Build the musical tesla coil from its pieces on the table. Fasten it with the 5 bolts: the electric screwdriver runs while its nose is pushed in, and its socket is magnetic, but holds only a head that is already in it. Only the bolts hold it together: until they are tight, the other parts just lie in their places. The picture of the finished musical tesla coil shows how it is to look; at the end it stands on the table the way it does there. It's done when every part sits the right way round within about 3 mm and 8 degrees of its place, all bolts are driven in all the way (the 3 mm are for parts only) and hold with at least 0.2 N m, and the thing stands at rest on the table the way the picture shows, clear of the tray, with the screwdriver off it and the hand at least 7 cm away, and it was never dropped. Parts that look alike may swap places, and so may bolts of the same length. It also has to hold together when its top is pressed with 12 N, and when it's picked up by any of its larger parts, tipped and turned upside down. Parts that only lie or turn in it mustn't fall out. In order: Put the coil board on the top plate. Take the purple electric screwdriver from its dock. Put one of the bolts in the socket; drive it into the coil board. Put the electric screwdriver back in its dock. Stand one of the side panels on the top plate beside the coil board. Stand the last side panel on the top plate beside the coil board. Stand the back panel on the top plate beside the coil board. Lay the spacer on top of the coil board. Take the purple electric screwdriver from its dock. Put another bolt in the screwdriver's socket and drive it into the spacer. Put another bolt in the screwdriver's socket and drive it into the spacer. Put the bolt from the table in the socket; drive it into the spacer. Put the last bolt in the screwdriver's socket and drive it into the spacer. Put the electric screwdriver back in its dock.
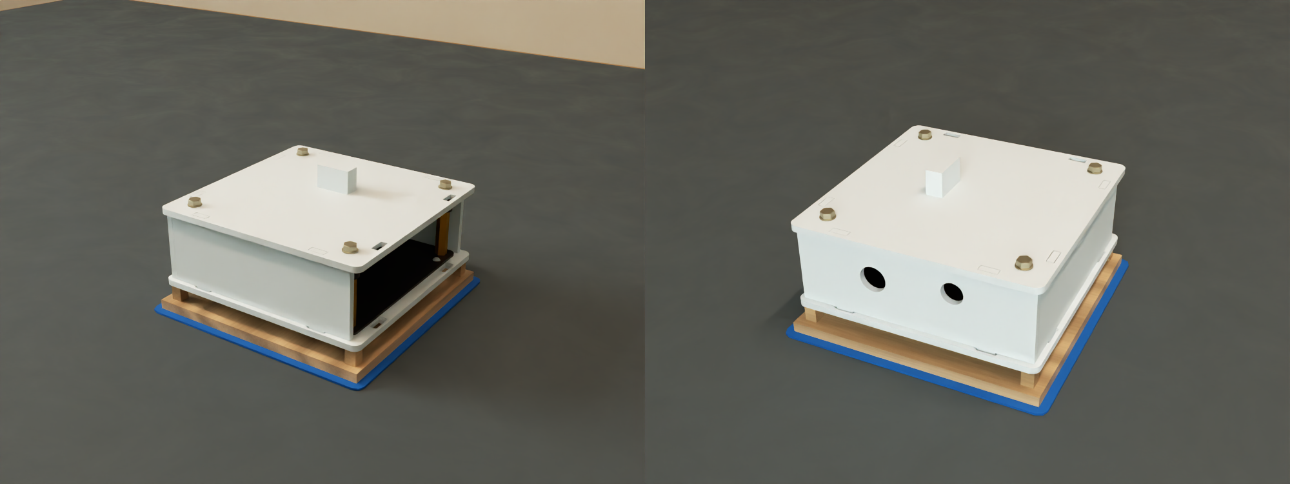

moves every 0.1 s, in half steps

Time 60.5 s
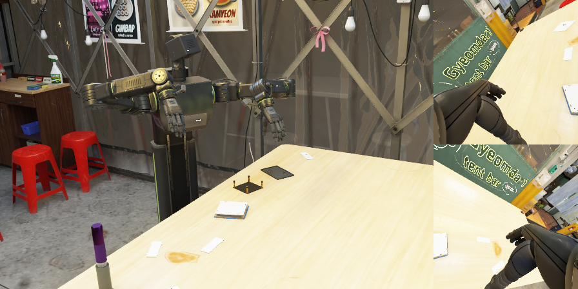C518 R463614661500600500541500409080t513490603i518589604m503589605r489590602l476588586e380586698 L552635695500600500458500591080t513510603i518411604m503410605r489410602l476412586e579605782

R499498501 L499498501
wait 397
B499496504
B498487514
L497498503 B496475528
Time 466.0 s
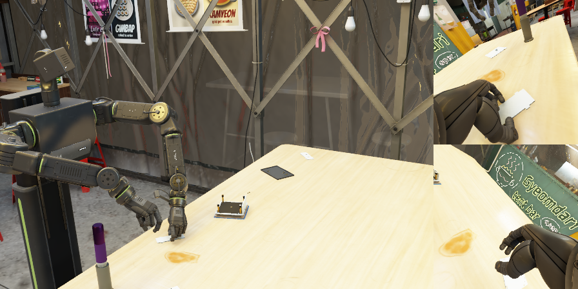C518 R444665572508600504597493476019t512523604i520555605m505555605r492534556l482533550e346602574 L452706626474596495481500598018t513482591i514439591m505463558r491465552l482466547e445609700

L516500534504552499500
L517498533501552499500
L517498530500550500500
L517500530500550500500t500498499
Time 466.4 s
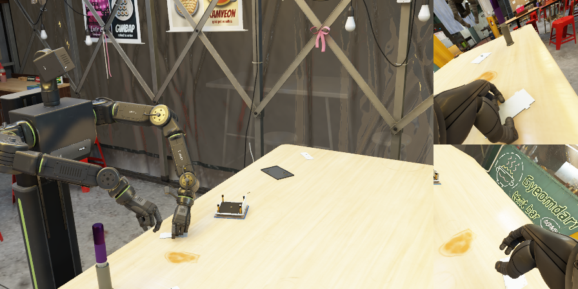C518 R444665572508600504597493476019t512523604i520555605m505555605r492534556l482533550e346602574 L455706631474597504509499600018t513482591i514439591m505463558r491465552l482466547e445612700

L516500529500548500500
L515500527500548500500
L513498523500542500500
L509498519500532500500
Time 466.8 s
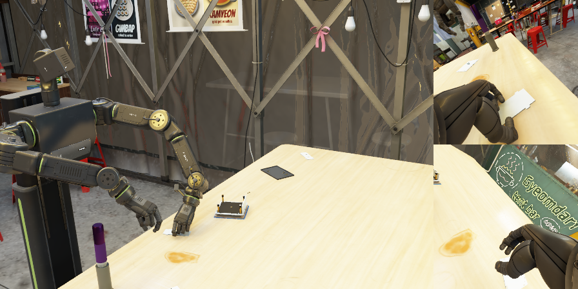C518 R444665572508600503597493476019t512523604i520555605m505555605r492534556l482533550e346602574 L458706635476597510533499594018t513482590i514439591m505463558r491465552l482466547e444617699

L507498513500522500500
hold
hold
hold
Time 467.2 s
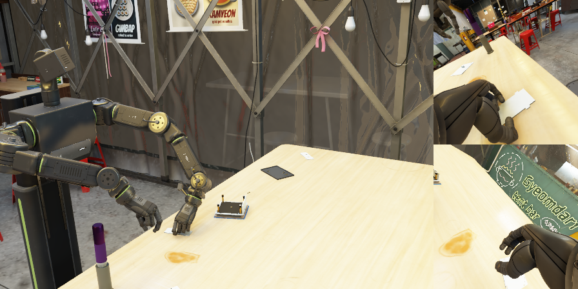C518 R444665572508600504597493476019t512523604i520555605m505555605r492534556l482533550e346602574 L458705636477597511540499592018t513481590i514439591m505463558r491465552l482466547e443619698

hold
Lt500498500i501503500
Le478696600
Rt500499500i500501500m501501500
R498500507501502501500
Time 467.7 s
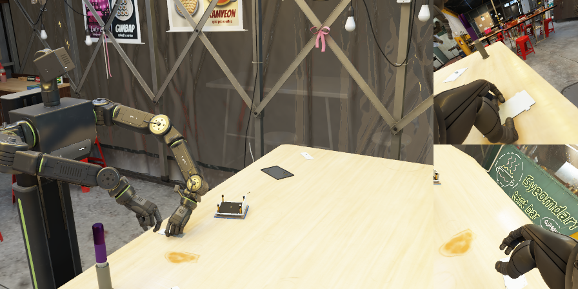C518 R444665572508600503597493476020t512523604i520555605m505555605r492534556l482533550e346602574 L449706633471595512548503588018t513482590i515440591m505463558r491465552l482466547e443625700

R498500510507506504500 Li500501500
R501502518514512509500m500501500 L600496546t500497499i500502499
R503502527522516512500 L579498544
R503506533528522515500 L532494522
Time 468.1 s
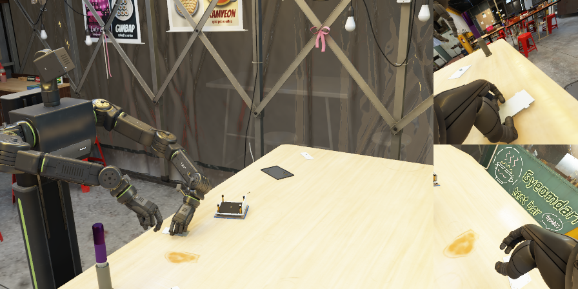C518 R445665574505599509596498471021t512522604i520556605m506557605r492534556l482533550e347602575 L457705636476596511541500591016t513481590i514440591m505463558r491465552l482466547e441643711

R502508534532524517500 L507490507t500498500
R502512537533526518500 L499488501
R503510538533528518500 L499486501
R503510541535528520500 L499484501
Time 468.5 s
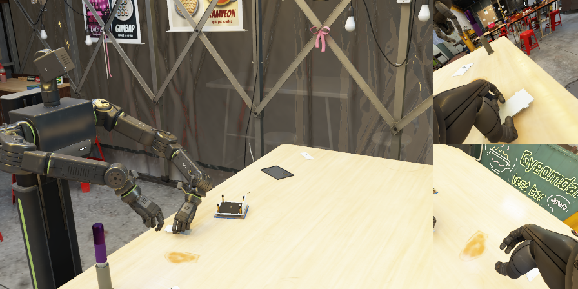C518 R445667580498596527590513459022t512522604i520556605m505557605r492534556l482533550e351604576 L458704636477597512540499592016t513481590i514440591m505463558r491465552l482466547e442643712

R504510540535528520500 L499482501
R503512538535528520500 L497478503500498500500
R503510538535528520500 L496478501
R502510537535528520500 L496476501
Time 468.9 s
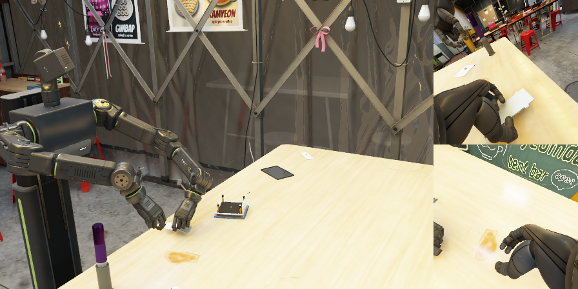C518 R446669587494589546581531450022t512522604i520556605m505557605r492534556l482533550e355606579 L458701636477597511539499592016t513481590i514440591m505463558r491465552l482466547e442641713

R502510540535528520500 L499476501
R500510538535528520500 L499476501500498500500
R499512540535528520500 L497476500
R499512540536528518500 L497474500
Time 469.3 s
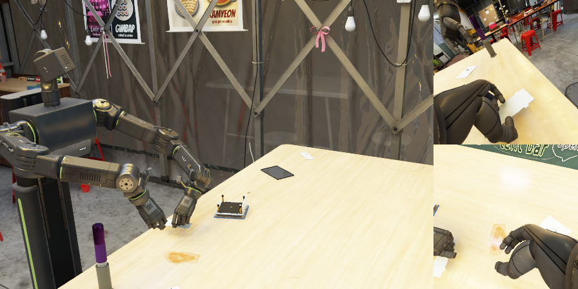C518 R446670593493578563568550446022t512522604i520556605m505557605r492534556l482533550e358609581 L459697636477597511538499592016t513481590i514440591m505463558r491465552l482466547e443640715

R500512541536528518500 L497474500500498500500t501498500
R500514541536528518500 L499472501
R502512540535528520500 L497472503500496500500
R502512540535528520500 L497472503t501498499i500501500
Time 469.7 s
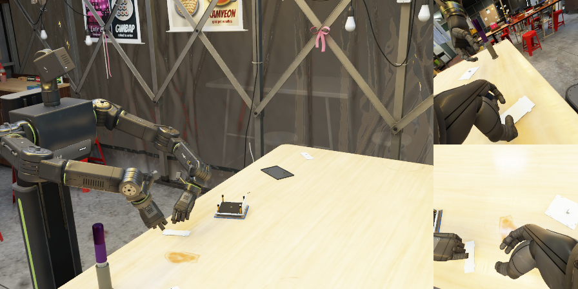C518 R447672600497563578554566448022t512522604i520556605m505557605r492534556l482533550e360613582 L459693636477597511537498593014t514479590i515442591m505463558r491465552l482466547e444638716

R502512540535528520500 L494472503
R497496494493496496500 L499504501500500500500
R495492480482486489500 Li500501500
hold
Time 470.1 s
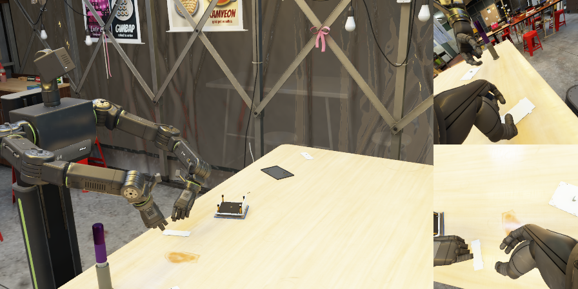C518 R447673602499559581550570449022t512522604i520556605m505557605r492534556l482533550e361614583 L458692636477597511537498593012t515477589i515443591m505463558r491465552l482466547e445638717

R496496493 Lt500499500i500501500
Li500501500
Li500501500
R498500504504502502500 L499496501t500499500i500501500
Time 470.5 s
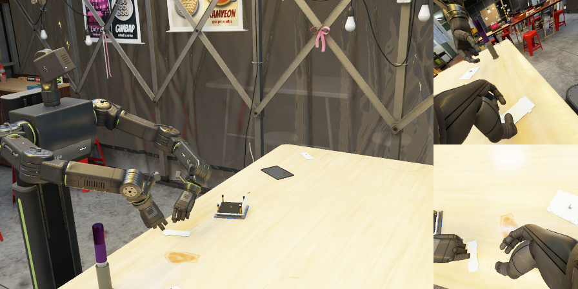C518 R447672601498562579553568449022t512522604i520556605m505557605r492534556l482533550e361613582 L459693636477597511537498593010t515476589i515444591m505463558r491465552l482466547e445638716

R498502507507506504500 L496494501i500501500
R498506516515510508500 L496490501t500499500i500501500
R501508524521516511500 L497486503t500501501i500500501m500500505r500500502l500500501
R502510531528522515500 L500482503
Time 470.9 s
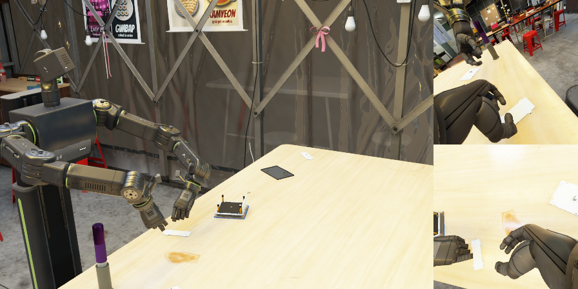C518 R447673603500555584547574452022t512522604i520556605m505557605r492534556l482533550e361615583 L458692636477597511537498593009t515476590i515445591m505463560r491465553l482466547e445638717

R502512537529524517500 L500480503m500500504l500500501
R500514538533526518500 L499478501500498500500m500500501r500500502l500500501
R497514541533526518500 L499478501l500500501
R499514540535528520500 L499478501l500500501
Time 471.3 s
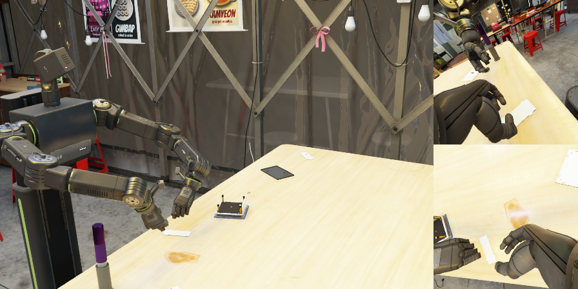C518 R448675609507541591534585459022t512522604i520556605m505557605r492534556l482533550e362619584 L459689636477597511536498593010t515477590i515444592m505463562r491465555l482466548e445636718

R499514540533526518500 L499478501500498500500r500501501
R499512540533526518500 L497478500
R497512538533526518500 L497478500500498500500
R497510538533528518500 L497478500l500501501
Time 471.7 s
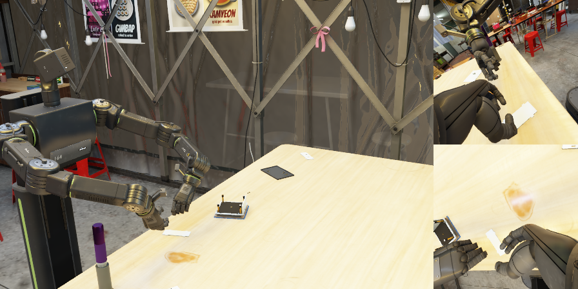C518 R449677616518523595518595473022t512522604i520556605m505557605r492534556l482533550e362623585 L459685636477597511535498594010t515477590i515444592m505463562r491466556l482466549e446635719

R496512539535528520500 L497478500500498500500
R497512541533526518500 L497480500
R496512539532524517500 L497482503500498500500l501500500
R497510535528522515500 L498484504l501500500
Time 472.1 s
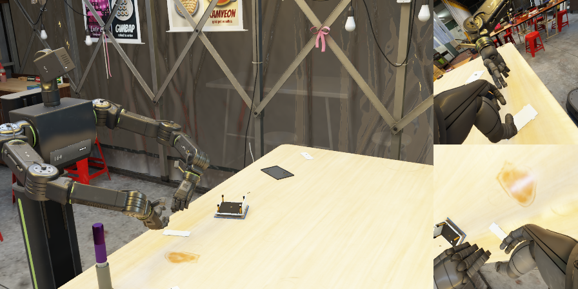C518 R449678622531508595506599489022t512522604i520556605m505557605r492534556l482533550e361628585 L458682636477597510534498594011t515477591i515444592m505463562r491466556l482467550e447634719

R498508530525518512500 L498486504
R498506521517514509500 L499488501
R497504514511508506500
L497494500
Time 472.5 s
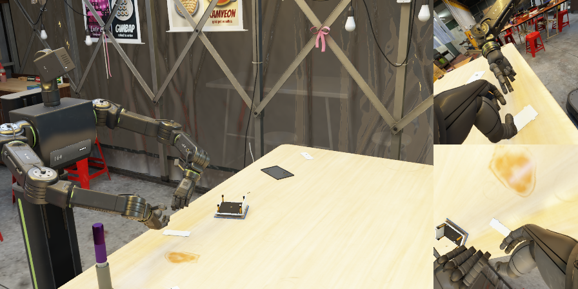C518 R449679625537501593500600499022t512522604i520556605m505557605r492534556l482533550e360631585 L459681637476597510534498594011t515477591i515444592m505463562r491466556l482467550e447633720

hold
hold
hold
R499498501
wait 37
R497494503
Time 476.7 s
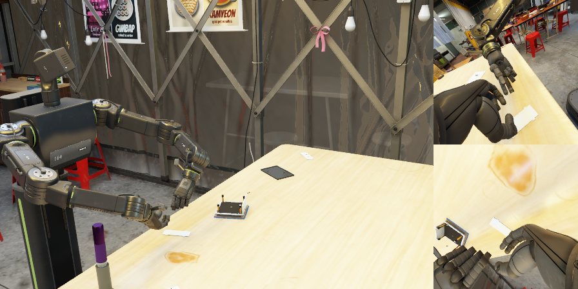C518 R449679625537501593500600499022t512522604i520556605m505557605r492534556l482533550e360631585 L459681636476597510534498594011t515477591i515444592m505463562r491466556l482467550e447633720

R496484501
R496474501e500482494
R497470500
R497474500
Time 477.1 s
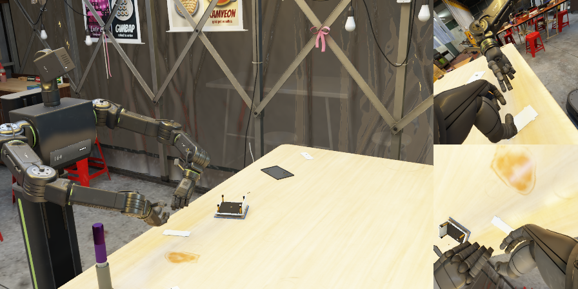C518 R449676625538501593500600499022t512522604i520556605m505557605r492534556l482533550e360629584 L459681636476597510534498594011t515477591i515444592m505463562r491466556l482467550e447633720

hold
R497490500
hold
hold
hold
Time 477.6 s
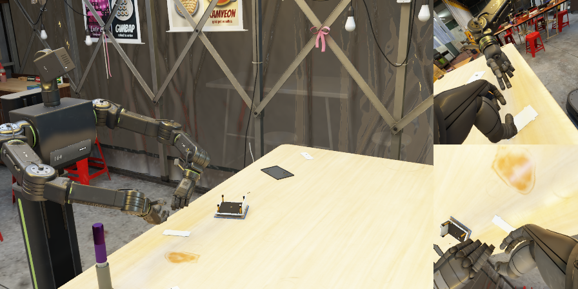C518 R449674625537501593500600499022t512522604i520556605m505557605r492534556l482533550e359628584 L459681636476597510534498594011t515477591i515444592m505463562r491466556l482467550e447633720

hold
B501502500
B505509500
R500498503500502500500 B511519500
B517530500
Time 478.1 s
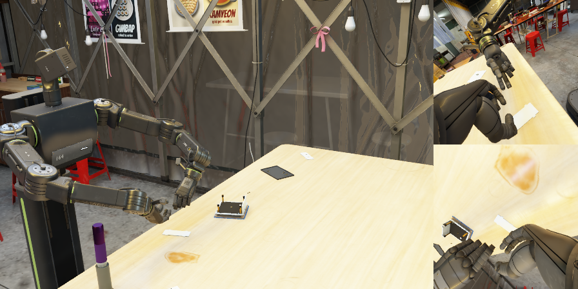C518 R452674626538500593501600500022t512522604i520556605m505557605r492534556l482533550e363628586 L462680638477597511534498594011t515477591i515444592m505463562r491466556l482467550e451633721

L505502506499498501500 B522539500
B526546500
B529552500
B531556500
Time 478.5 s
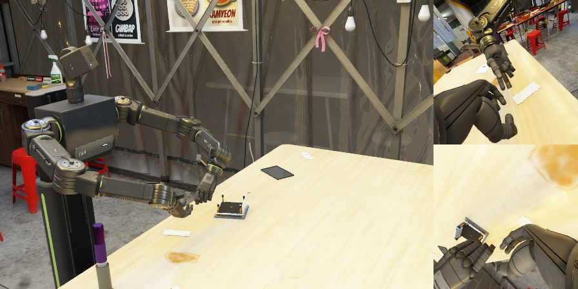C518 R473674637538501592500600499022t512522604i520556605m505557605r492534556l482533550e383628595 L482681648476597510533499594011t515477591i515444592m505463562r491466556l482467550e471633731

B532557500
B532555501
B530552501
B526547500
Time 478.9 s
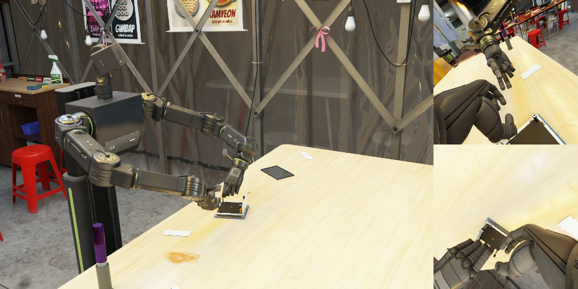C518 R498674649538501592500600499022t512522604i520556605m505557605r492534556l482533550e408628607 L507681660476597510533499594011t515477591i515444592m505463562r491466556l482467550e495633744

B522540500
B518532500
R493498498 B512522500
B506510500
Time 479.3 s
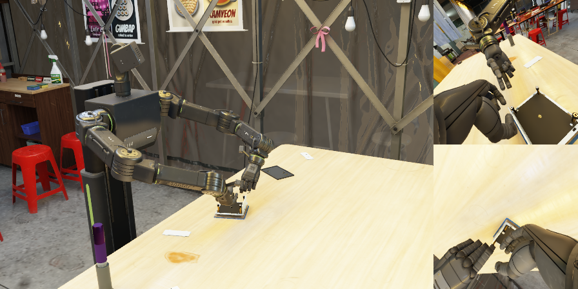C518 R513675656538501592500600499022t512522604i520556605m505557605r492534556l482533550e422627614 L522681668476597510533499594011t515477591i515444592m505463562r491466556l482467550e510633751

hold
hold
hold
hold
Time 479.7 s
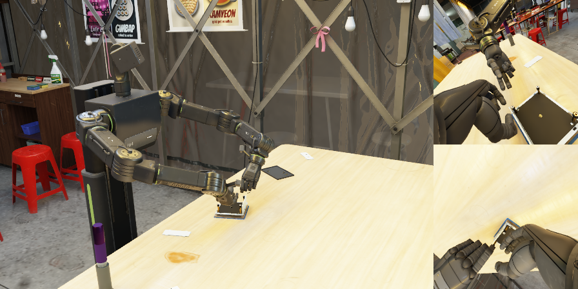C518 R512674656538500592500600499022t512522604i520556605m505557605r492534556l482533550e423628614 L521680667476597510533499594011t515477591i515444592m505463562r491466556l482467550e510633751

hold
hold
hold
hold
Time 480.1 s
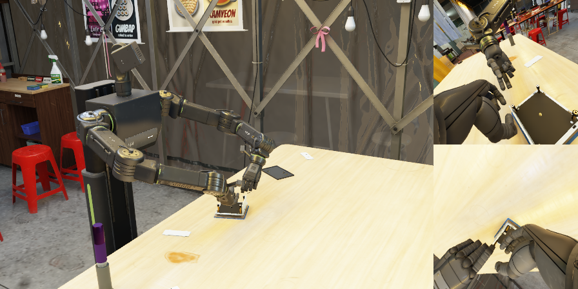C518 R513675656538501592500600499022t512522604i520556605m505557605r492534556l482533550e423628614 L522681667476597510533499594011t515477591i515444592m505463562r491466556l482467550e510633751

hold
hold
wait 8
Le503488494
Le509466495
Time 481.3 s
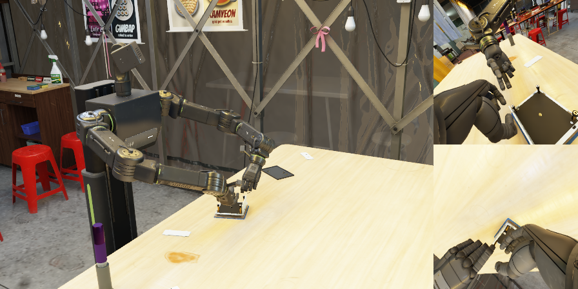C518 R513674656538501592500600499022t512522604i520556605m505557605r492534556l482533550e423628614 L522681667476597510533499594011t515477591i515444592m505463562r491466556l482467550e510633751

Le513448493
Le513438491
Le512434486
Le509432483
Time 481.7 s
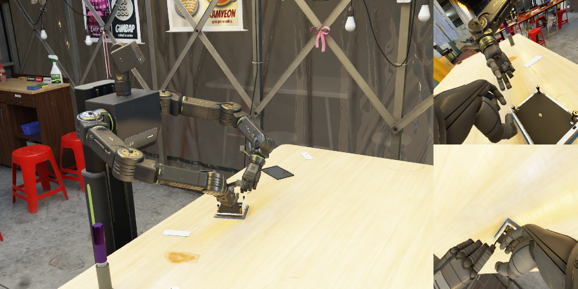C518 R513674656538501592500600499022t512522604i520556605m505557605r492534556l482533550e423627614 L522681667476597510534499594011t515477591i515444592m505463562r491466556l482467550e513624750

Le505434479
Le501436475
Re503502503 Le499444473
hold
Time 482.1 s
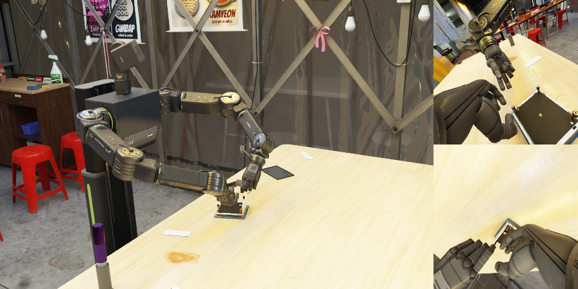C518 R513674656538501592500600499022t512522604i520556605m505557605r492534556l482533550e423627615 L522681667476597510534499594011t515477591i515444592m505463562r491466556l482467550e513613748

hold
hold
hold
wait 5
R499498499 Lt499503500i499497500
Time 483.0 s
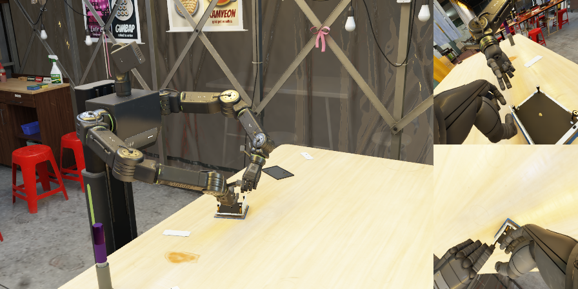C518 R513674656538501592500600499022t512522604i520556605m505557605r492534556l482533550e423628614 L522681667476597510533499594011t515477591i515444592m505463562r491466556l482467550e513611747

R503490489 L492500497t499508501i499492500
R508480473 L483502494t497511501i498488500
R514466451500498500500 L468504486500498500500t498510501
R515454428 L453506479t498506500
